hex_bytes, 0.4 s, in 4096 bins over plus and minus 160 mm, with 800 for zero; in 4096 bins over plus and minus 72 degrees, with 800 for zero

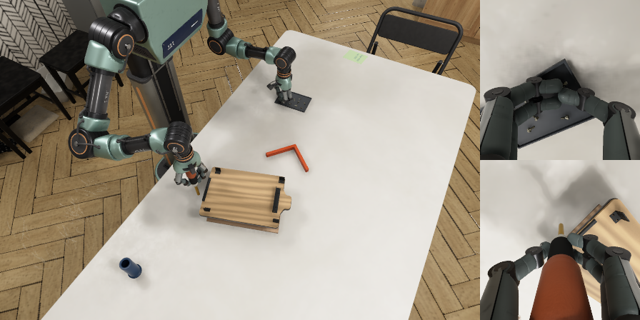R -209 927 545, 0 100 0, 84 0 55, 19, tips 0 -19 145, 12 17 146, -12 17 146. L 140 1081 1059, 0 100 0, -48 0 88, 0, tips 0 7 128, 12 -5 130, -12 -5 130. Base. Camera 1088, -4 83 56, 100 5 0

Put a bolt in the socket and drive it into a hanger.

800800800800800800F83800800800800800800800800800805800805800800800E9F80083A8068007CA8068007C8807800800800
